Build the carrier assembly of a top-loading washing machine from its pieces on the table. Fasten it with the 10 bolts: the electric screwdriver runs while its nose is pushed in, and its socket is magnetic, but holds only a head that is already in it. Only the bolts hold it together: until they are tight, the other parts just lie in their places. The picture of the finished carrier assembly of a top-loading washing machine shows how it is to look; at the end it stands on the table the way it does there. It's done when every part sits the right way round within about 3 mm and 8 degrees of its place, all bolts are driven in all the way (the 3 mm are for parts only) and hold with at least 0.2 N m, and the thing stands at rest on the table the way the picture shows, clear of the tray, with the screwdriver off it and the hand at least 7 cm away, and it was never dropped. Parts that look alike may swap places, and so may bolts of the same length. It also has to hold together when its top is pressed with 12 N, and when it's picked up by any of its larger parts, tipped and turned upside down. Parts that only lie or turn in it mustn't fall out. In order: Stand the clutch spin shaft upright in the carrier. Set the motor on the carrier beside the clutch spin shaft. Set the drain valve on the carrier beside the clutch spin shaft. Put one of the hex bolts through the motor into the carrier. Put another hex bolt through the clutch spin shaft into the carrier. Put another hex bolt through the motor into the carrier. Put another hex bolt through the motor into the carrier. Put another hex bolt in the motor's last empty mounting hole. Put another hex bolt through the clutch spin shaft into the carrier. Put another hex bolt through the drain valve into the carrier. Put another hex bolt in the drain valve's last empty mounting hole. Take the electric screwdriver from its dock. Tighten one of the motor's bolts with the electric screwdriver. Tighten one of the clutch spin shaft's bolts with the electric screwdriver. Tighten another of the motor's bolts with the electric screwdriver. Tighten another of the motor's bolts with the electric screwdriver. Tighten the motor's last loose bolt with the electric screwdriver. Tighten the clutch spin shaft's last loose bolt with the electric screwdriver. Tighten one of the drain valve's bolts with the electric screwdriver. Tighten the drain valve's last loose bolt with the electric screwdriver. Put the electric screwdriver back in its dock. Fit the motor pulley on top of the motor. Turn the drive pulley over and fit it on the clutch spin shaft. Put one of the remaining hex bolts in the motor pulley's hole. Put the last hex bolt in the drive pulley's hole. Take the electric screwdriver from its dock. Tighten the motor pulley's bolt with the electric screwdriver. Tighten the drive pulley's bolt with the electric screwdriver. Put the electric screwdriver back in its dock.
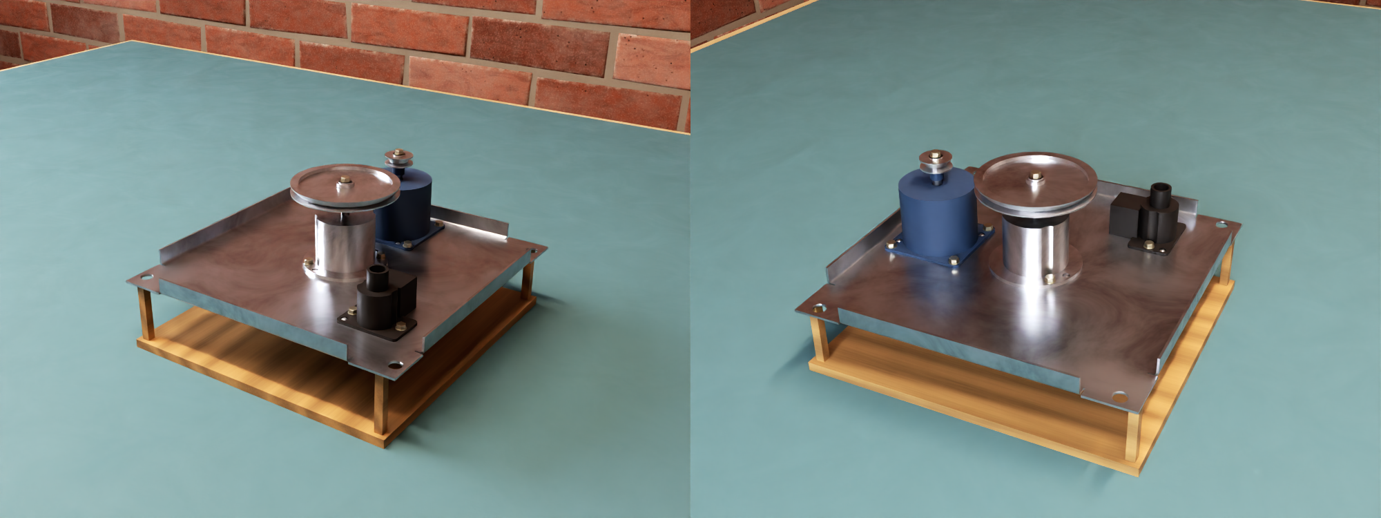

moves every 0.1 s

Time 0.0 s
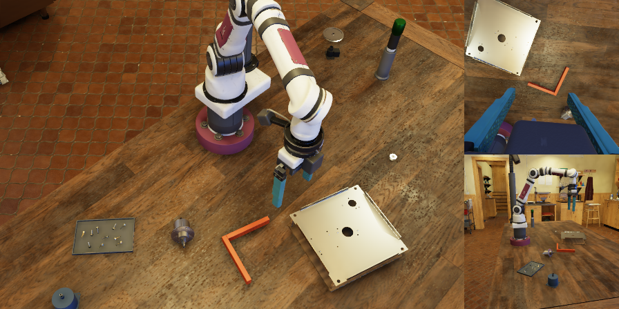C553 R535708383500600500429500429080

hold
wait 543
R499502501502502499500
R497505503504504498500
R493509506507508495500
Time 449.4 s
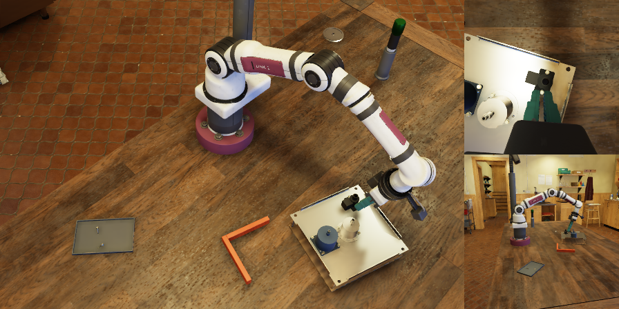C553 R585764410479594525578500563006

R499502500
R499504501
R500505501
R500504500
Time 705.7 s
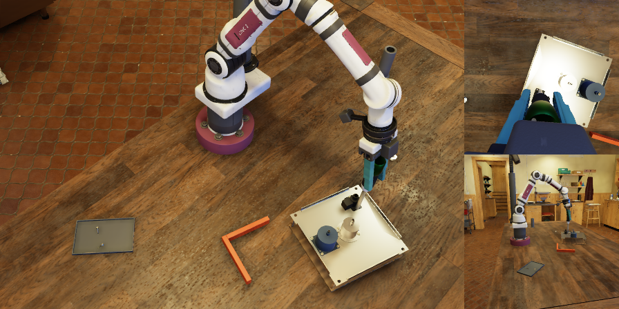C553 R587736408515597483424500434034

R500497500
R500493499
R499486499
R498477499
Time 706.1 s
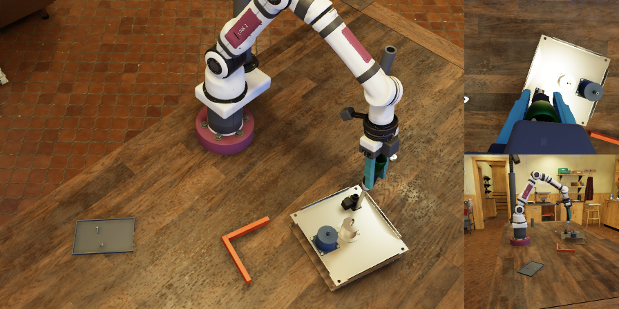C553 R587733407515597483425500434034

R495475502
R493478505
R491486510
R491495514
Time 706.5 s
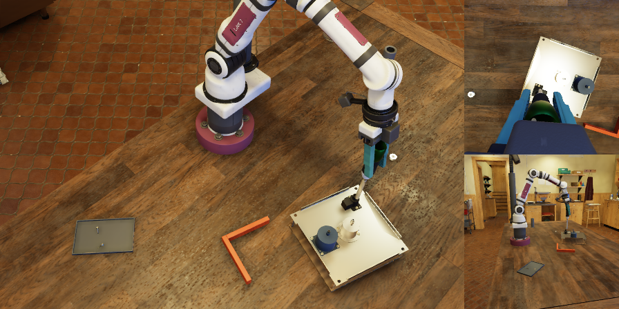C553 R585725409516597482424500434034

R493506516
R496514515
R499516511
R501514507
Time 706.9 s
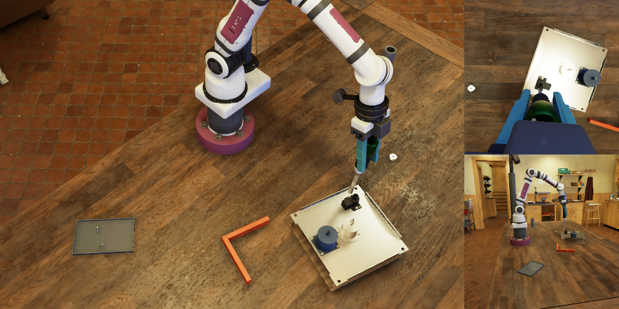C553 R583729415515597482424500434034

R501510503
R501505501
hold
hold
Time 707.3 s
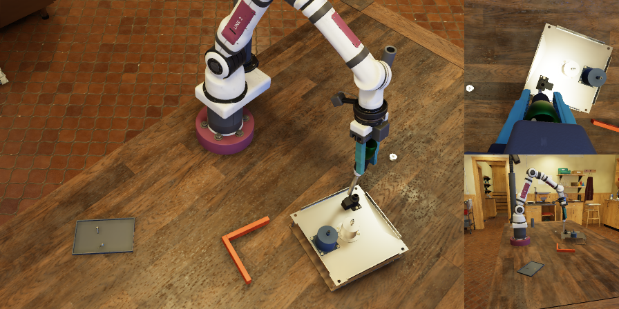C553 R583732416515597482424500434034

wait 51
R500500499
R501501498
R501501498
R500502499
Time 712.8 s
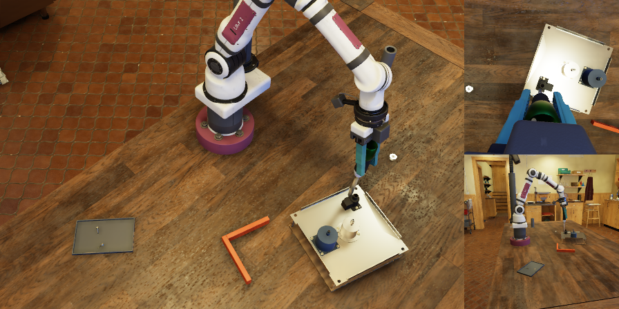C553 R583733415515597482425500434034

R500502499
R500502499
R500502500
R500503500
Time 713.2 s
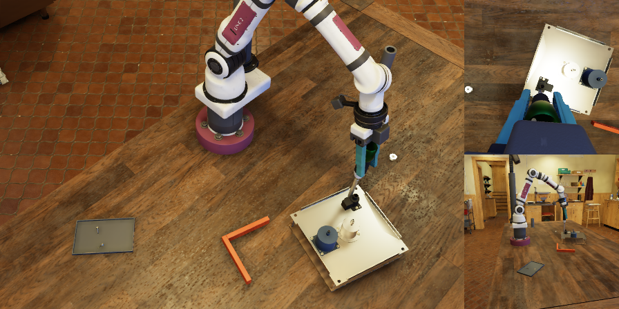C553 R583733415515597482424500434034

R500504500
R500504500
hold
R500503500
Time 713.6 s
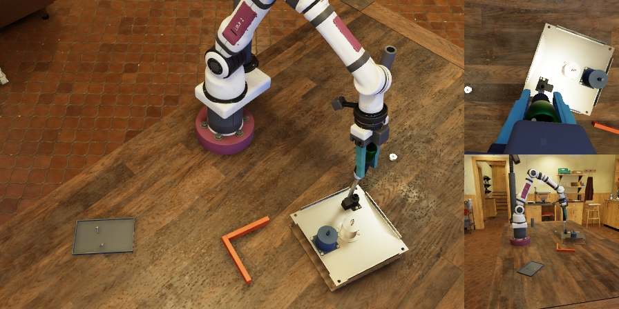C553 R584734415515597482424500434034

R500503500
hold
hold
R500503500
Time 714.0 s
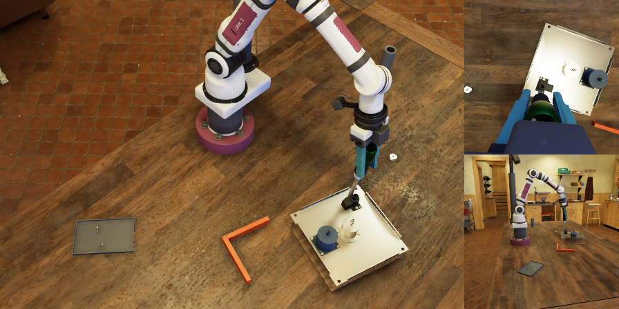C553 R584734415515597483424500434034

hold
R500503500
R500504500
hold
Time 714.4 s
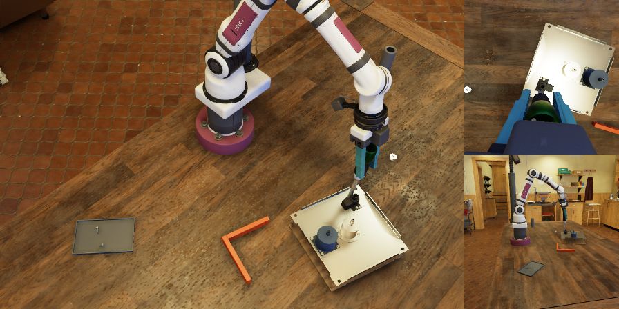C553 R584735415515597483424500434034

R499504500
hold
hold
R500504500
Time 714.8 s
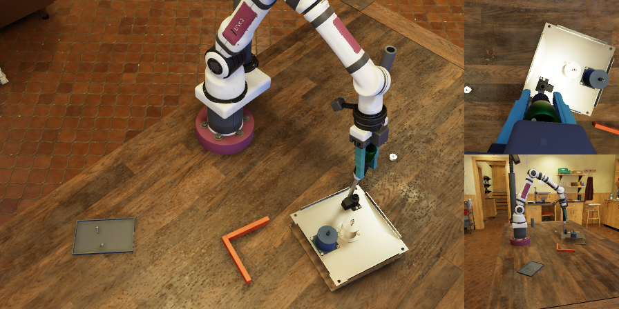C553 R583735415515597483424500434034

hold
hold
hold
hold
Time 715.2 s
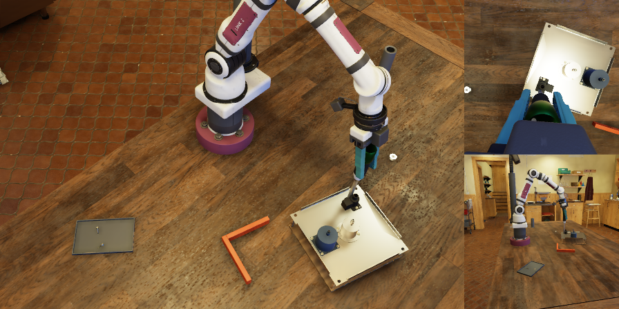C553 R584735415515597483424500434034

hold
hold
hold
R500504500
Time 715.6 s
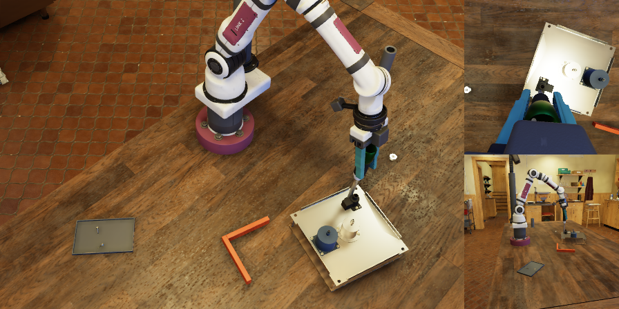C553 R584735415515597483424500434034

hold
hold
R500504500
hold
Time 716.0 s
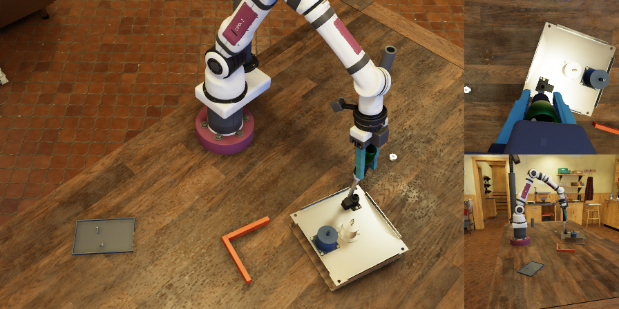C553 R584736415515597483424500434034

hold
hold
hold
R499504500
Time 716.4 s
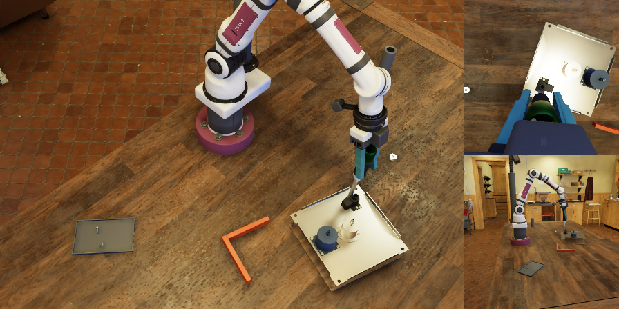C553 R584736415515597483424500434034

hold
hold
R500504500
hold
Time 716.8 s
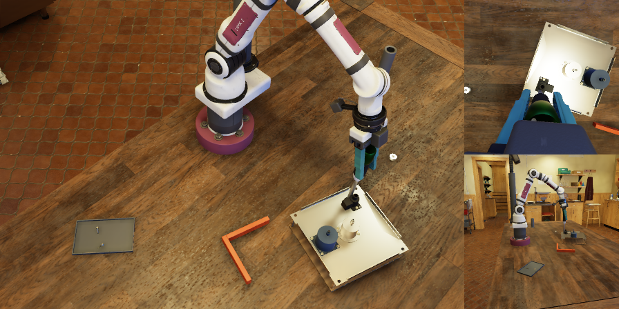C553 R584736415515597483424500434034

hold
hold
hold
hold
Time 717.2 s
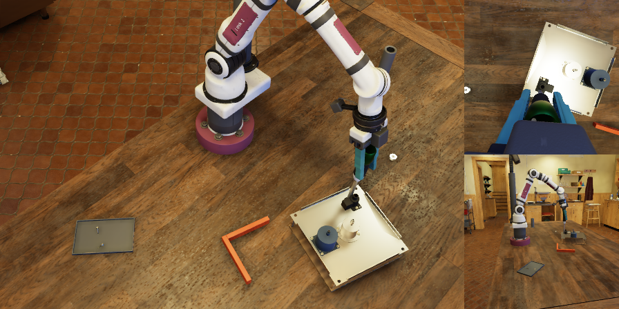C553 R584736415515597483425500434034

hold
hold
R500504500
hold
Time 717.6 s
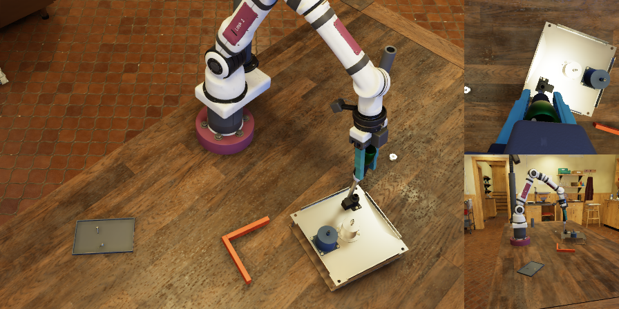C553 R584736415515597482425500434034

R500505500
hold
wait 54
R499504500
R500503500
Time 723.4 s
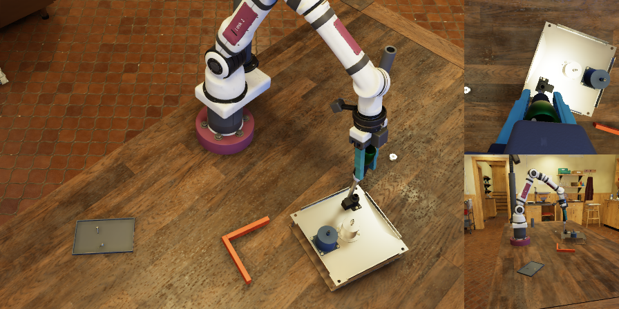C553 R583736415515597482425500434034

R500500501
R500496502
R500493506500499500500
R502489511501498500500
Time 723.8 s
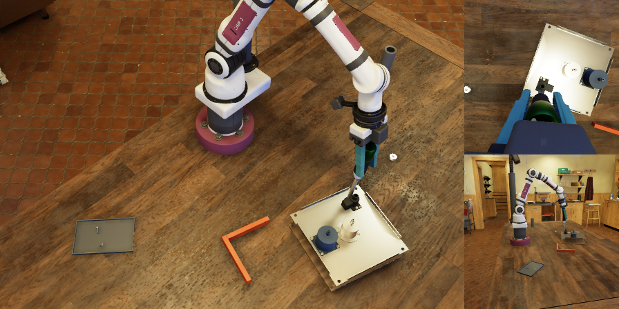C553 R584734417515597481425499434034

R505485520502495501500
R509486526501493501500
R512488535501490501500
R514491542502487501500
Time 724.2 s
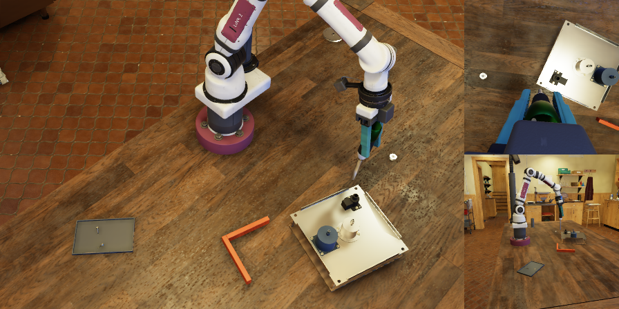C553 R587729429516597484433499426034

R515493546502486501500
R518494549501486501500
R519493551501485501500
R519492552502485501500
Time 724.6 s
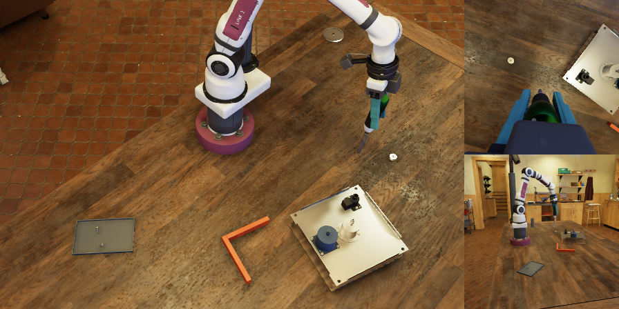C553 R595726449517598488450498414034

R518492550502485501500
R518492550502485500500
R518492550502485500500
R519493551502486500500
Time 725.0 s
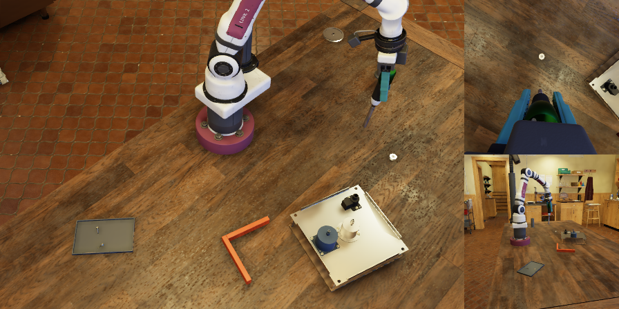C553 R602723470517598493469499405034

R520494550502486500500
R520494549502485500500
R519494549501485499500
R518494550501485499500
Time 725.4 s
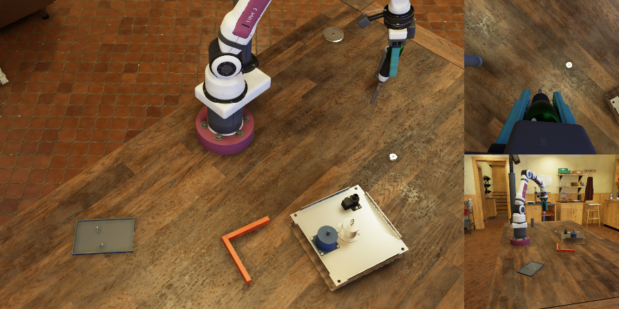C553 R610721491518598497489499401034

R519494550501485499500
R519493549502485499500
R519492550502485499500
R519492551501485498500
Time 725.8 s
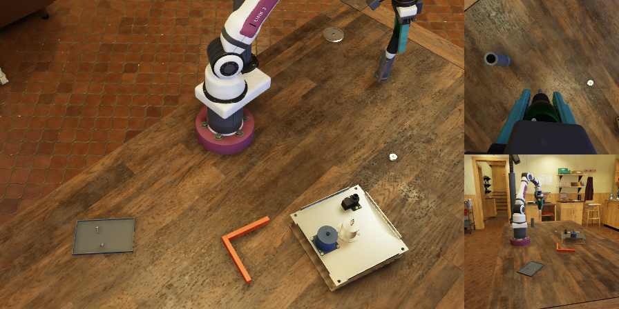C553 R617718511519598502510500401034

R519492551501485498500
R518493550501486498500
R518494548501486498500
R518495546501486498500
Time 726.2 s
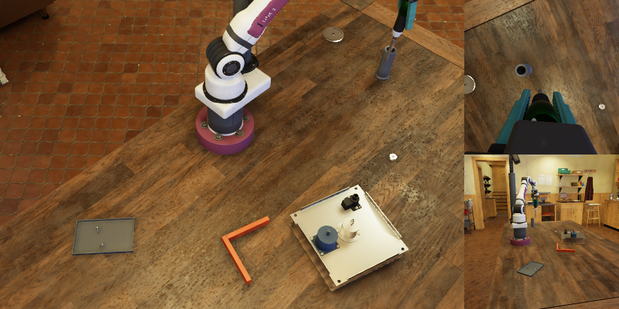C553 R624716529520598505527500404034

R516497542502487498500
R514500535501489498500
R511502527501492498500
R508504519501495498500
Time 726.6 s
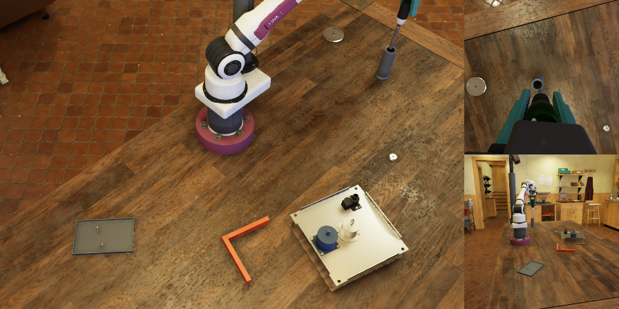C553 R629716544520598509542500409034

R505504511501497499500
R502503505
R501502502
hold
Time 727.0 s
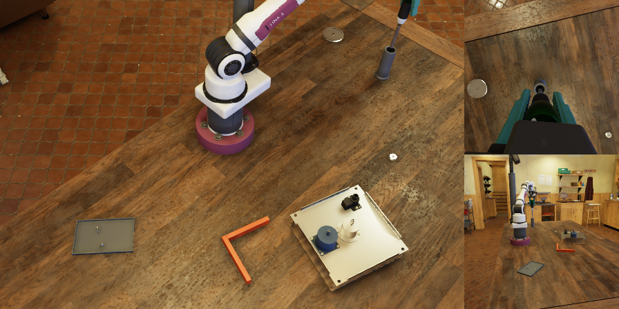C553 R631718547521597511544501410034

R500500500
hold
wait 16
R500501501
R500505501
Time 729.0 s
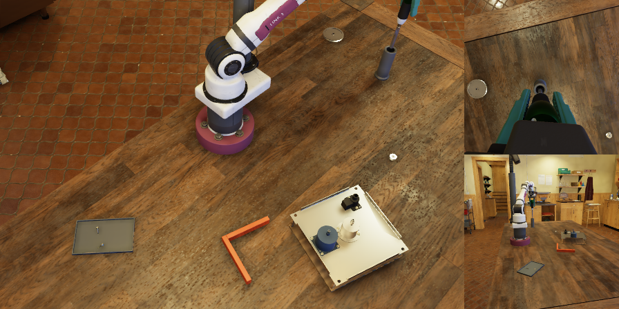C553 R631719547521597511544501410034

R500509501
R500512500
R500514500
R500518500
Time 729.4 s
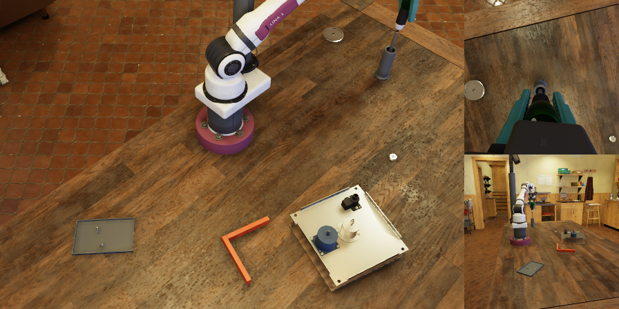C553 R631724547521597511544501410034

R500524500
R500529500
R500531500
R499530499
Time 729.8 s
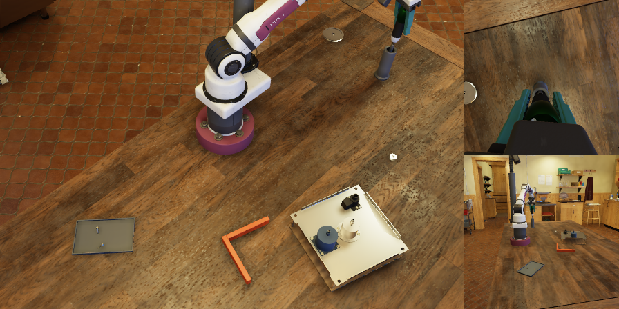C553 R631737547521597511544501410034

R499526499
R500521500
R500514500
R499508500
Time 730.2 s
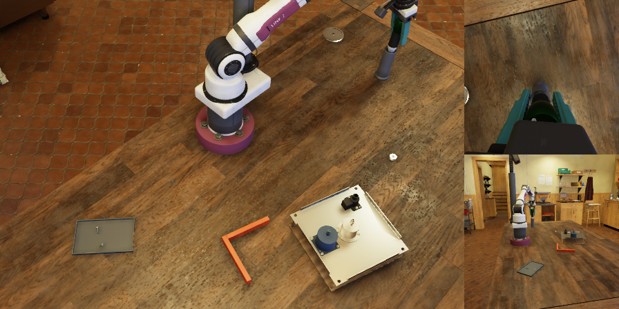C553 R631745547521597511544501410034

R499504500
R500502501
hold
hold
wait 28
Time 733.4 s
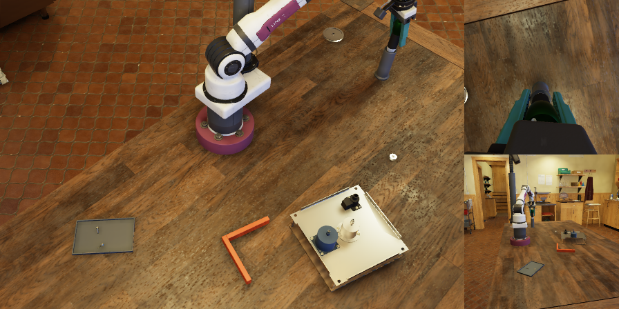C553 R631746547520597510544500410034

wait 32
R501501501500500499521
hold
hold
R500500500
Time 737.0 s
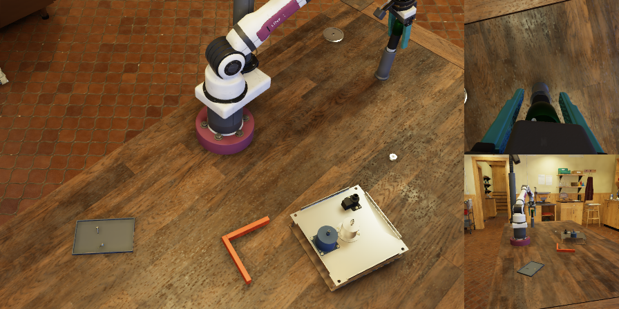C553 R631746547521597510544500410053

hold
R499498500
R499495499
R497488499
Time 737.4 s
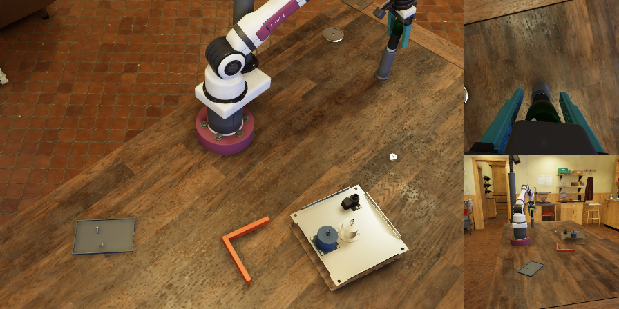C553 R631745547521597510544500410055

R495480498
R494471498
R493464497
R493463494500500501500
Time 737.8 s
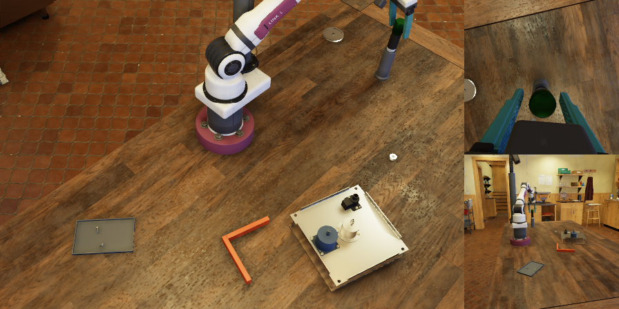C553 R628734546521597511544500410055

R493467490500501501500
R494477484500502502500
R494487478500503502481
R495502470499504503500
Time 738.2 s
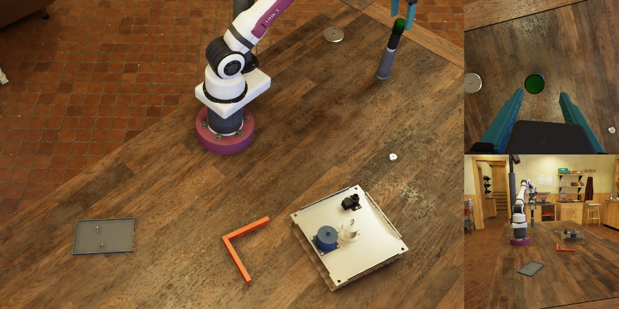C553 R626724540520597511542501409055

R496514464499506504500
R496522459499507504500
R495526457499507504500
R495528457499507504500
